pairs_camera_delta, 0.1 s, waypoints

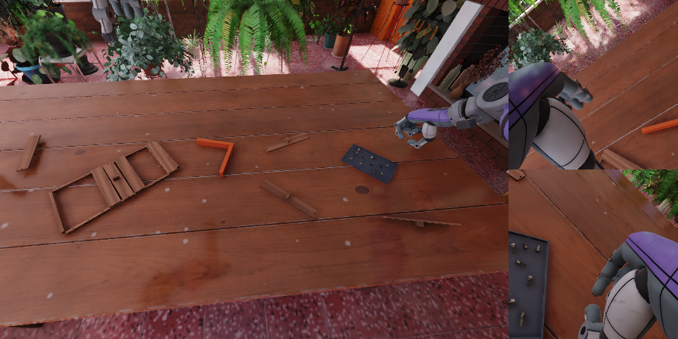R 461 -84 614, 0 64 77, -39 -71 59, 4, tips 17 33 106, 18 61 108, 7 43 74, -10 40 66. L -196 -225 299, 0 64 77, 8 76 -64, 96, tips 15 12 123, 21 -106 124, 4 -106 125, -13 -107 122. Base. Head -5 50. Camera 482, 0 -64 -77

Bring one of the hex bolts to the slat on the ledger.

R: position x=-55 y=+31 z=+7 rotation rx=+3.1 ry=-11.0 rz=-9.9 grip=+1 thumb thumb_x=+0 thumb_y=+0 thumb_z=+0 index index_x=+0 index_y=+0 index_z=+0 middle middle_x=+0 middle_y=+0 middle_z=+0 ring ring_x=+0 ring_y=+1 ring_z=+0 | L: position x=+0 y=+0 z=+0 rotation rx=+0.1 ry=+0.0 rz=+0.0 | base forward=+0 left=+0 turn_left=+0.0 | head pan=-0.1 tilt=+0.0
